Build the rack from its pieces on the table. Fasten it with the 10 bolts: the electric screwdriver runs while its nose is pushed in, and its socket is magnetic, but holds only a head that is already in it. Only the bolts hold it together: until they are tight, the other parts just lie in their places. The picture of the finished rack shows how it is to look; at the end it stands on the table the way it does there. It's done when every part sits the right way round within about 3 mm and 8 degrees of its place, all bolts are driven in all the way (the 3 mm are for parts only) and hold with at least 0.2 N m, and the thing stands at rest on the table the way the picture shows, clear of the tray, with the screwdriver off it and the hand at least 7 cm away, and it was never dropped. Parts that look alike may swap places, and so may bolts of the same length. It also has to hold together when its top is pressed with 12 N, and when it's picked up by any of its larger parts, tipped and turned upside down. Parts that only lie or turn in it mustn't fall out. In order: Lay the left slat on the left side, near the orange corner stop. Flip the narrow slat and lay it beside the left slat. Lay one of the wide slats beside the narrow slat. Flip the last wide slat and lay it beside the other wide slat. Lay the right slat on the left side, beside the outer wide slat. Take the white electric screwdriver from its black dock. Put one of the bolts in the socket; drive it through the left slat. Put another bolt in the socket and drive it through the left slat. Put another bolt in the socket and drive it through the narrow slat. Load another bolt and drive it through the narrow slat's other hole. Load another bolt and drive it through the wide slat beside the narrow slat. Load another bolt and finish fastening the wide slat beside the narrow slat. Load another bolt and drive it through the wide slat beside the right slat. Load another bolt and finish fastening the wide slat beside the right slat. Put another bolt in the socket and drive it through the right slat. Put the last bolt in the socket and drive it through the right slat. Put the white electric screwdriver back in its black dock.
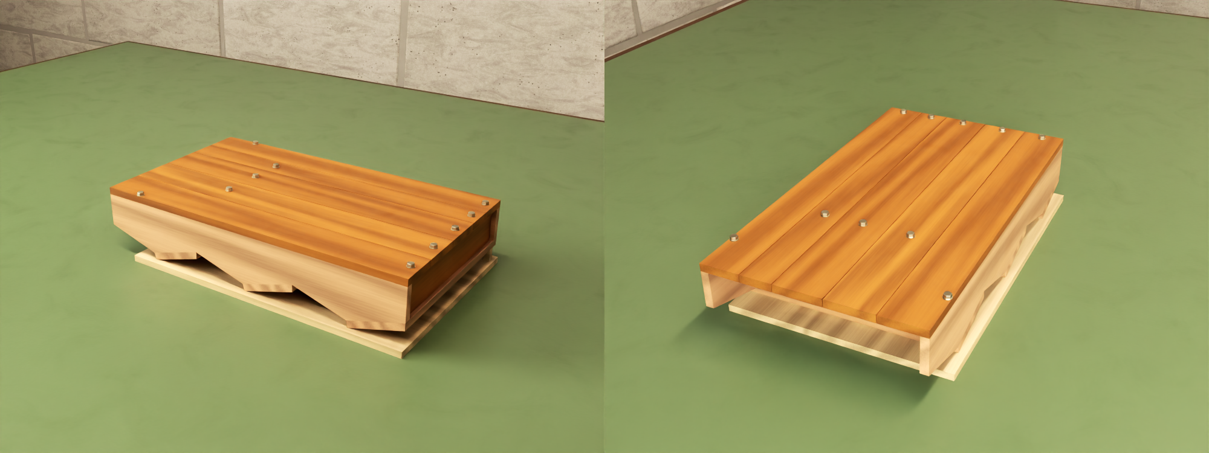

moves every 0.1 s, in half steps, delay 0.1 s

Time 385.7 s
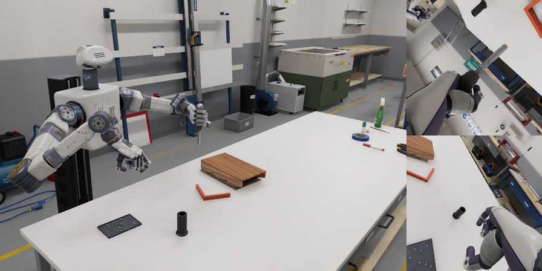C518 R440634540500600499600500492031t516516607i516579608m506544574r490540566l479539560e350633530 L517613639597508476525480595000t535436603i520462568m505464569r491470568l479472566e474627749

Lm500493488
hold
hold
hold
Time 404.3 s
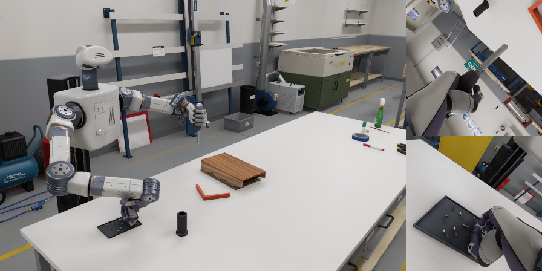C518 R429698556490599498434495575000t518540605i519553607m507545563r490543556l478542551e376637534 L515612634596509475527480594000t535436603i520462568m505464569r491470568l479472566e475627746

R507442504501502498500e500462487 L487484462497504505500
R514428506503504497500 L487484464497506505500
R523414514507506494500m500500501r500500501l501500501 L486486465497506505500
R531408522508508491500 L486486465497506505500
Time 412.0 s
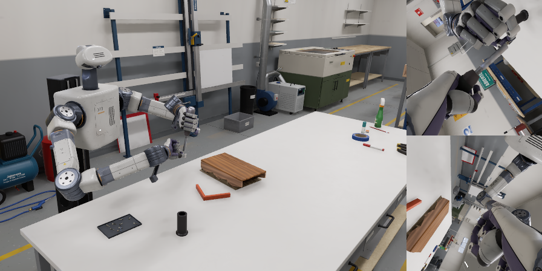C518 R485639602585524547452500588000t518540605i519553607m507545566r490542558l479541553e382647542 L503609598589518459543494590000t535436603i520462568m505464569r491470568l479472566e481629713

hold
hold
L498500499
L498502499
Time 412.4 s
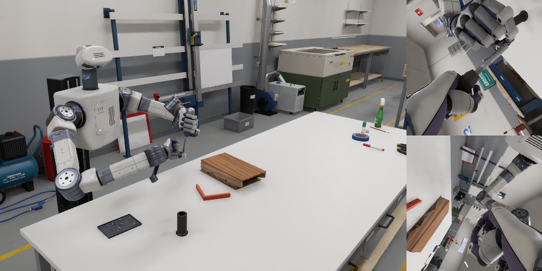C518 R485639602585524547452500588000t518540605i519553607m507545566r490542558l479541553e382647542 L503610598589518458543494590000t535436603i520462568m505464569r491470568l479472566e481630713

L498502499500502500500
L499502498500506500500
L499502496500514500500
L496502493498522499500
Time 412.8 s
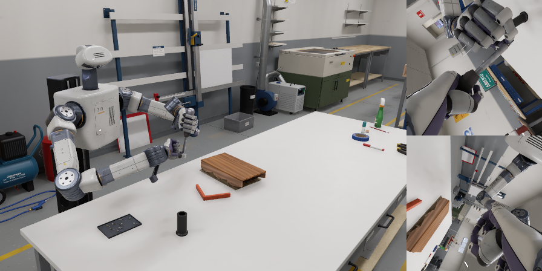C518 R485639602585524547452500588000t518540605i519553607m507545566r490542558l479541553e382647542 L503611598588518456546494589000t535436603i520462568m505464569r491470568l479472566e481630714

L493502492495532497500
L490502488495538497500
Rt499501500 L490498486495540497500
L490498486496538499500
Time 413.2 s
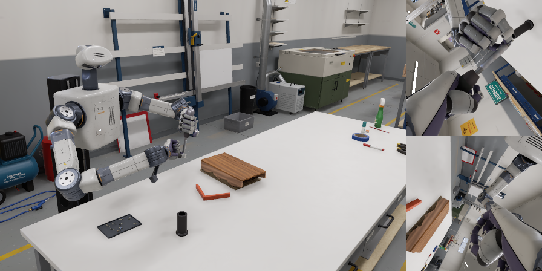C518 R485640603585524547452500588000t518540605i519554607m507545566r490542558l479541553e382647542 L501611595577515438563495577000t535436603i520462568m505464569r491470568l479472566e482627719

L493498490496530499500
L498498494496518501500e506456515
Re501494496 L502498499500502500500
L504500505502488501500
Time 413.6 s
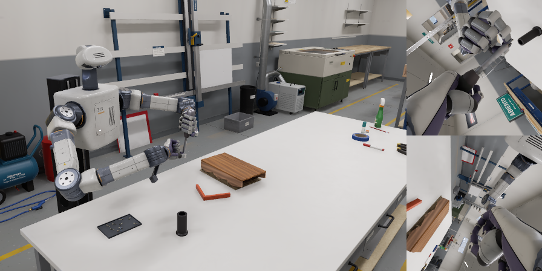C518 R485639602585524547452500588000t518540606i519554607m507545566r490542558l479541553e382647542 L500610593565512425576497565000t535436603i520462568m505464569r491470567l479472566e483618724

L505502511505472503500
Rt499502499 L506504515507464504500
L506502515507458504500
L506502515507458502500
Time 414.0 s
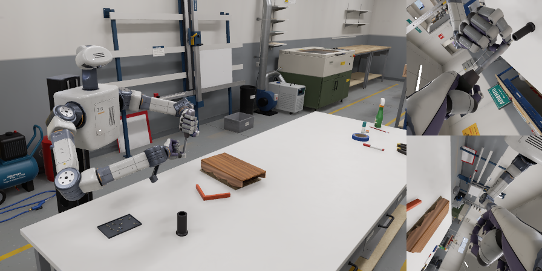C518 R485639603585524547452500588000t518540606i519554607m507545566r490542558l479541553e382646541 L501611595577516439563495578000t535436603i520462568m505464569r491470567l479472566e482623721

Ri501497499 L506502515505456503500
Rt500501499 L504500515506458505500
Ri500499500 L505500517506458505500
Rt500502499i500499500 L503500518507458504500
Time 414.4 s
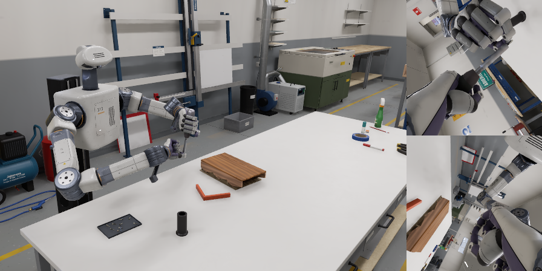C518 R485639602585524547452500588000t518540606i520552606m507545566r490542558l479541553e382646541 L503612599591520463539493592000t535436603i520462568m505464569r491470567l479472566e481629714

L501500516507456504500
L496498516507456502500
L496500516505456503500
L494500516506458505500
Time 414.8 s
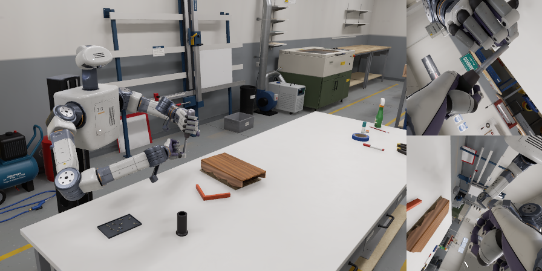C518 R485639602585524547452500588000t518541605i520552607m507545566r490542558l479541553e382646541 L504612603597522490513488598000t535436603i520462568m505464568r491470567l479472566e481629704

L494498516506458505500r499490482
L494498514506458505500
L492498515506458505500
L489498514506458505500
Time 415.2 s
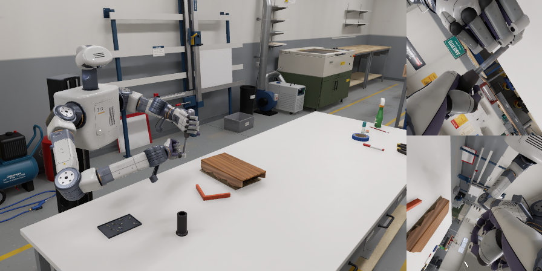C518 R485639602585524547452500588000t518541606i520552607m507545566r490542558l479541553e382646541 L504612607596524517486484598000t535436603i520462568m505464568r491470567l479472566e480626694

L489498514506456505500
L491498511505464503500i501494489
L493498504503478503500
L494498502
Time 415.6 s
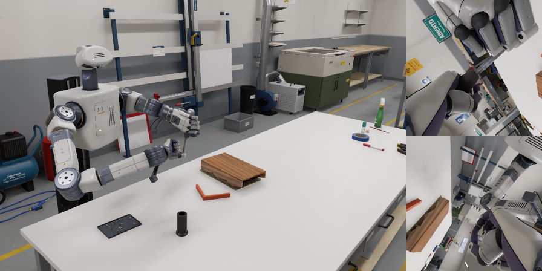C518 R485639602585524547452500588000t518541605i520552607m507545566r490542558l479541553e382646541 L502612611588524541463480591000t535436603i520462568m505464568r491470567l479472566e478623684

hold
hold
L498498499498500501500l499487482
hold
hold
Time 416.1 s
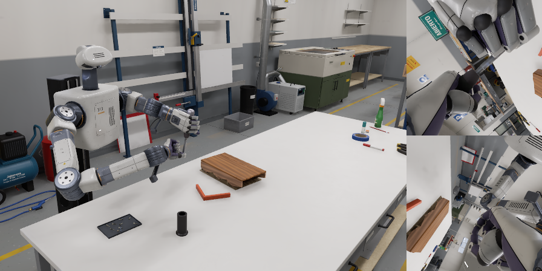C518 R485639602585524547452500588000t518541605i520552606m507545566r490542558l479541553e382646541 L502612611587524543461479590000t535436603i520462568m505464568r491470567l479472566e477623682

hold
Rr500500501l500499501
Rt500501500m500499501r500499501 Ll498488482
Rm500499502r500499502l500499501
Rl500500501 Lr499490483
R501502502i500500501m500500502l500500501
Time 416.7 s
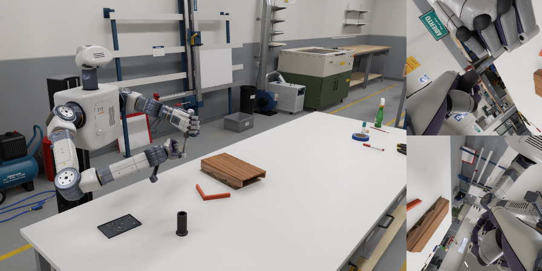C518 R485639602585524547452500588000t518540606i520552607m507544567r490541560l479540554e382646541 L502612611587524543461480590000t535436603i520462568m505464568r491470567l479472566e477623682

R500506500t500501500r500500501l500500501
R498514501l500500501
R498522499r500500501
R496528499m500500501
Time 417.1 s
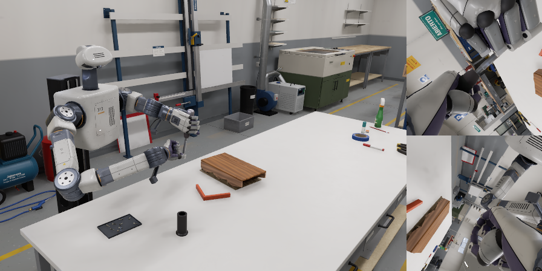C518 R485641602585524547452500588000t518540606i520553607m507544569r490541561l478540555e381647541 L502612611587523543461480590000t535436603i520462568m505464568r491470567l479472566e477623682

R496532499l501500501
R496526499 Lm500493489
Rr500500501 L498498501499500502500
R500498500
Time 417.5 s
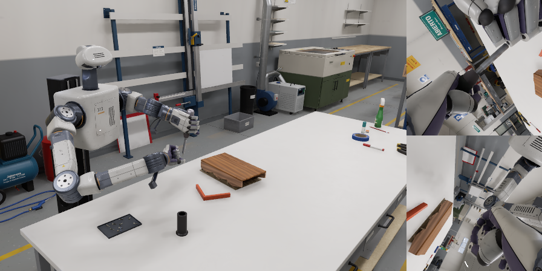C518 R484646602585524547452500588000t518540606i520553608m507544570r490541562l479540556e380649542 L502612611587524543461480590000t535436603i520462568m506464568r491470567l479472566e477623682

hold
L500500500500500500500
hold
hold
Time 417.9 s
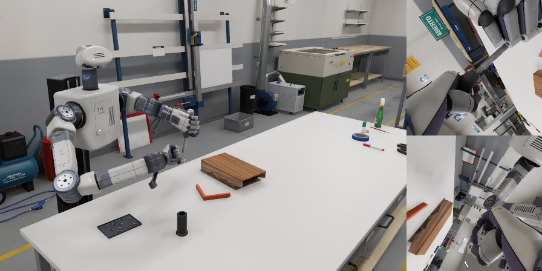C518 R484646602585524547452500588000t518540606i520553608m507544570r490541562l479540556e380649542 L502612611587524543461480590000t535436603i520462568m506464568r491470567l479472566e477623682

Li500494489
hold
hold
hold
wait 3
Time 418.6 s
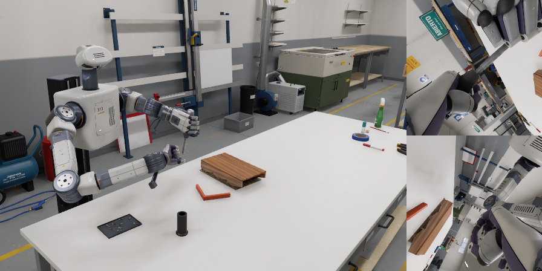C518 R484646602585524547452500588000t518540606i520553608m507544570r490541562l479540556e380649542 L502612611587524543461480590000t535436603i520462568m506464568r491470567l479472566e477623682

Lr498490483
hold
hold
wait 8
Lr499490484
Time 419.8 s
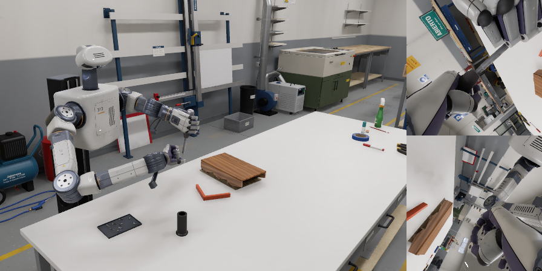C518 R484646602585524547452500588000t518540606i520553608m507544570r490541562l479540556e380649542 L502612611587524543461480590000t535436603i520462568m505464568r491470567l479472566e477623682

hold
Li501494489m499493489
hold
hold
hold
hold
hold
Lm500493489
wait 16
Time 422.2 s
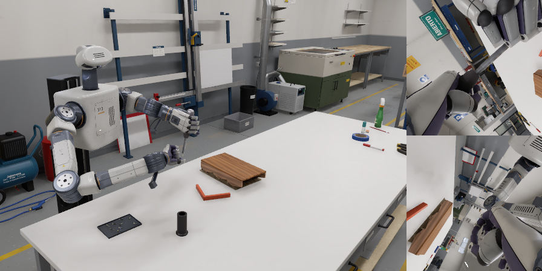C518 R484646602585524547452500588000t518540606i520553608m507544570r490541562l479540556e380649542 L502612611587524543461480590000t535436603i520462568m505464568r491470567l479472566e477623682

hold
hold
Li500494489
hold
Lr499490483
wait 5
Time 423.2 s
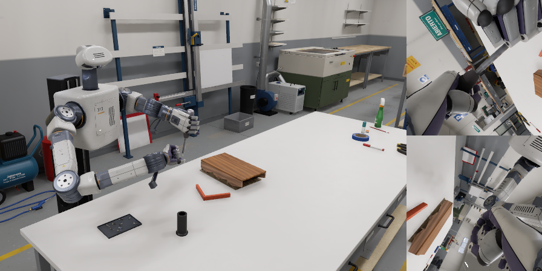C518 R484646602585524547452500588000t518540606i520553608m507544570r490541562l479540556e380649542 L502612611587524543461480590000t535436603i520462568m505464568r491470567l479472566e477623682

hold
hold
hold
hold
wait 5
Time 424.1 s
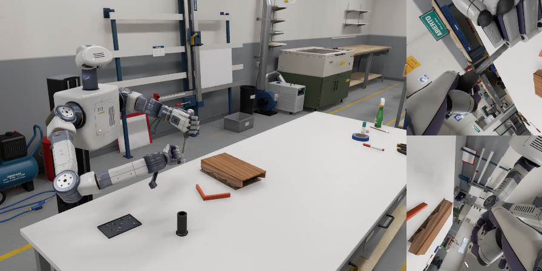C518 R484646602585524547452500588000t518540606i520553608m507544570r490541562l479540556e380649542 L502612611587524543461480590000t535436603i520462568m505464568r491470567l479472566e477623682

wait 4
Li501494489
hold
hold
hold
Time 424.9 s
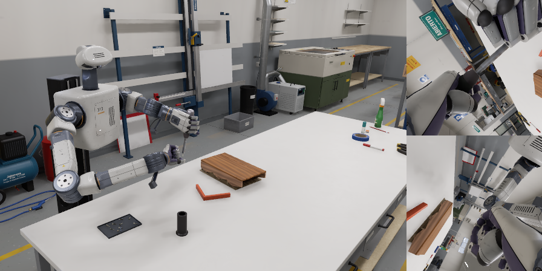C518 R484646602585524547452500588000t518540606i520553608m507544570r490541562l479540556e380649542 L502612611587524543461480590000t535436603i520462568m505464568r491470567l479472566e477623682

hold
hold
hold
Lr498490483
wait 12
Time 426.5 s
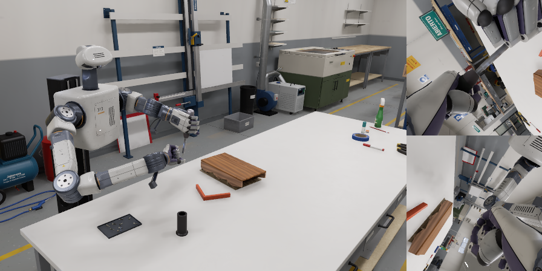C518 R484646602585524547452500588000t518540606i520553608m507544570r490541562l479540556e380649542 L502612611587524543461480590000t535436603i520462568m505464568r491470567l479472566e477623682

hold
Lr499490484
hold
hold
hold
hold
hold
Li500493489
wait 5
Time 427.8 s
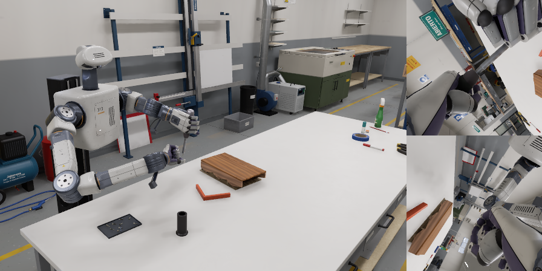C518 R484646602585524547452500588000t518540606i520553608m507544570r490541562l479540556e380649542 L502612611587524543461480590000t535436603i520462568m505464568r491470567l479471566e477623682

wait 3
R498504501 L500496500r499490483
R498506499 L501492502i501494489
R492510494 L501492510
R486512487 L502494522500498500500
R474514476 L508500543499496498500
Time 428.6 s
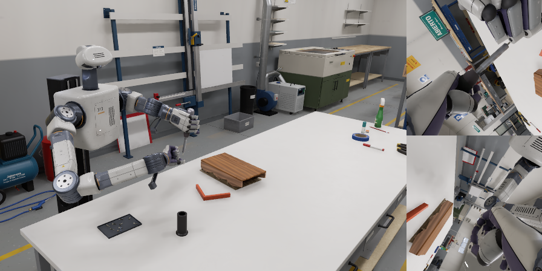C518 R484647602585524547452500588000t518540606i520553608m507544570r490541562l479540556e379650542 L502611612587524543461480590000t535436603i520462568m505464568r491470567l479472566e477622682

R463514465499500502500 L515508564501494498500
R445516454497500505500 L521518586501492498500
R431516449496500507500e430480473 L522526598503490495500
R417520443496498509500 L524530605503490495500
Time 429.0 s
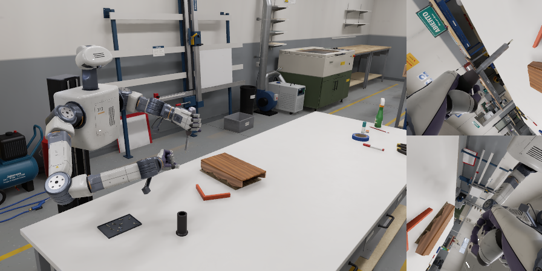C518 R477650595585526547452500588000t518540606i520553608m507544570r490541562l479540556e371650540 L504613623586522546458480588000t535436603i520462568m505464568r491470567l479472566e480625692

R409520443495498510500 L526530605503490495500
R409522443494498514500 L525530601501490496500
R413522444491500519500e420450475 L525530599501488496500e497514599
R423524450486500529500 L523530602503488497500
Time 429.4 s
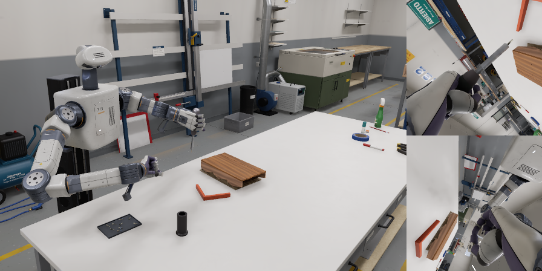C518 R460654584582533546451499587000t518540606i520553608m507544570r490541562l479540556e354644534 L509619644584517552452480585000t535436603i520462568m505464568r491470567l479472566e481630712

R431528457477498542500 L523530606503490497500
R446532466471496556500 L522532604503490497500
R458536471466496568500 L523532602503490495500
R462542471462498576500 L525532601503490495500
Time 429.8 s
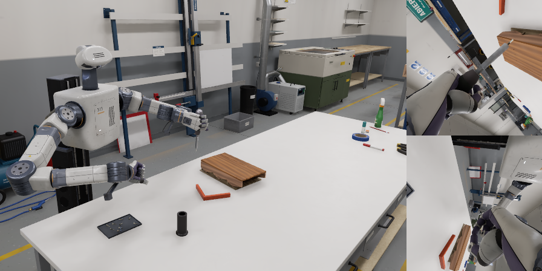C518 R446661575570559540451499587000t518540606i520553608m507544570r490541562l479540556e346634530 L513625664581514557445480581000t535436603i520462568m505464568r491470567l479472566e478632732

R464546471458498579500 L526530603503490495500e460488607
R465548473458498579500 L523528602503490497500
R470548475462498576500 L521530594503490497500
R475550480467498566500 L517536574
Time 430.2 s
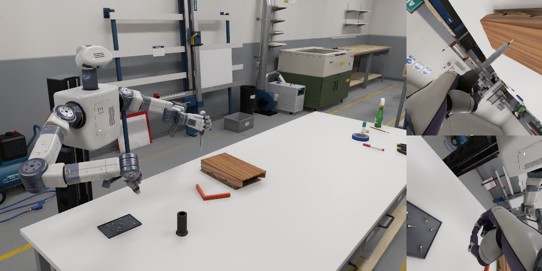C518 R437671568529593520451496587000t518540606i520553608m507544570r490541562l479540556e359632529 L518631684577509563439481577000t535436603i520462568m505464568r491470567l479472566e471630753

R482554482472498554500 L514544556501496498500
R488556489481498535500t500500499i500501500m500500501l500500501 L507548531r498490484
R494556493489500520500t499497500i499503500m499500503r500500502l500500502e526512509 L503550516500498500500
R498554499t500495500i499505500m499500504 L499542504
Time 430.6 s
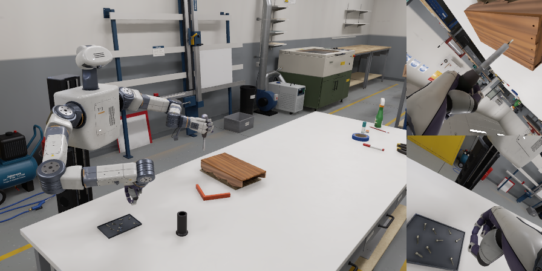C518 R431681564493600502452495587000t518540606i520553608m507544570r490541562l479540556e371635532 L521639697575506566436481575000t535436603i520462568m505464568r491471566l479471566e463629764

R500550500i499505500m500500502r500500502l500500502 L500534500
R502540501m500500502 L499522498
R502528499r500499501l500499501 L499514498i500494489
R500514500r500499501 L498508499r498489486
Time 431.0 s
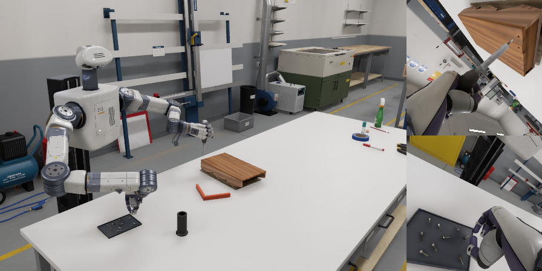C518 R431691564490599500452495588000t518536606i518559608m506544574r490541565l479540559e372638534 L521646697575507566436481574000t535436603i520462568m505464568r491471566l479471566e462632764

L498506499
hold
R500500500 L500500500l499488482
Lr499489486
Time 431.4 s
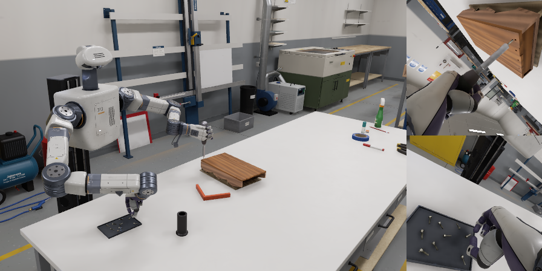C518 R431693564490599500452495587001t518535606i518559608m506544574r490540566l479539559e372638534 L521648697575507566436481574000t535436603i520462568m505464568r491471566l479471566e462633764

hold
hold
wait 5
Lr498489487l498488482
Li501494489
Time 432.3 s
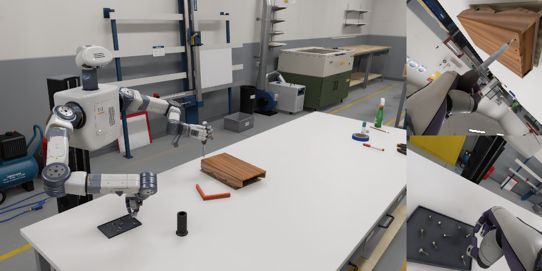C518 R431693564490599500452495588001t518535606i518559608m506544574r490540566l479539559e373638534 L521648697575507566436481574000t535436603i520462568m505464568r491471566l479471566e462633764

hold
hold
L500500500
L502502501
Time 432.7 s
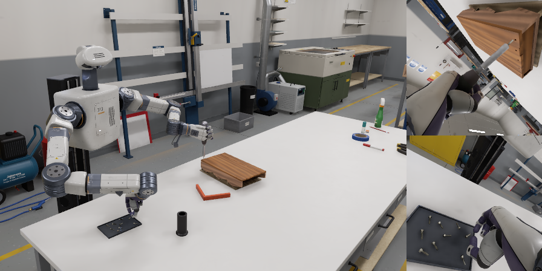C518 R431693564490599500452495588001t518535606i518559608m506544574r490540566l479539559e373638534 L521648697575507566436481574000t535436603i520462568m505463569r491470567l479471565e462633764

L507502504r499489486
L507502504
L503502503
hold
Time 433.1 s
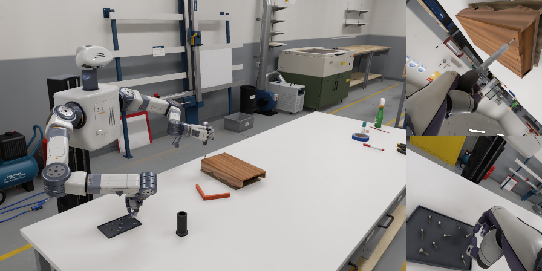C518 R431693564490599500452495588001t518535606i518559608m506544574r490540566l479539559e373638534 L522648697575507566436481574000t535436603i520462568m505463569r491470567l479471565e462633764

L498502501
hold
L500502500
L500502500e502494499
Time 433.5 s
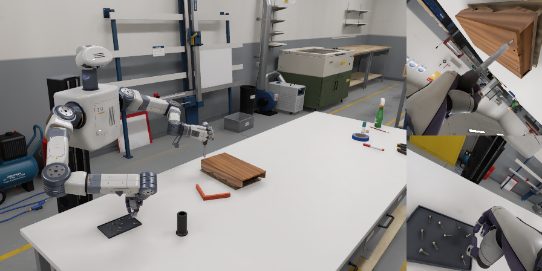C518 R431693564490599500452495588001t518535606i518559608m506544574r490540566l479539559e373638534 L522649698575507566436481574000t535436603i520462568m505463569r491470567l479471565e462633764

hold
L500498500
hold
hold
hold
